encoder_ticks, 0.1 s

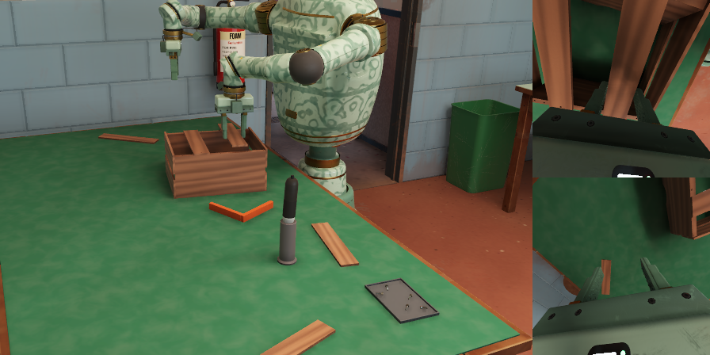R joints 80 71 -65 119 133 -124 122, 401 -339 279, 0 1 -100, 52 85 1, 66. L joints 89 19 -98 106 110 -98 7, 402 33 163, 0 0 -100, -93 36 0, 46. Torso joints 342. Base. Camera 1393 1532 741, -56 -74 -37, -81 59 2
2957,2858,1303,3404,3564,635,3432,66,3061,2265,931,3253,3300,929,2127,46,342,0,0,2048

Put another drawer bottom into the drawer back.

2957,2858,1303,3404,3564,635,3432,66,3059,2265,932,3252,3297,931,2125,40,342,0,0,2048
